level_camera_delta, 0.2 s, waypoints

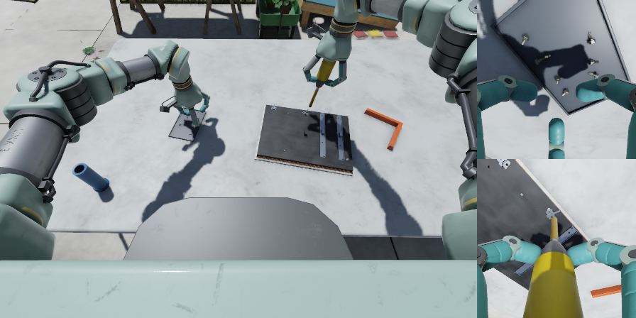R 266 440 557, 2 100 -2, 99 -2 12, 28, tips 0 -25 132, 18 10 132, -17 10 132. L -156 575 531, 8 99 7, -96 6 28, 43, tips 0 30 133, 26 -15 133, -26 -15 133. Base. Head 0 59. Camera 1368, 0 86 52, 100 0 0

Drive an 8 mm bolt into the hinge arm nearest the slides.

R501500500500500500485t501520489i474483475m524487478 L500500500500500500501t500500500i500500500m500500500 B500500500
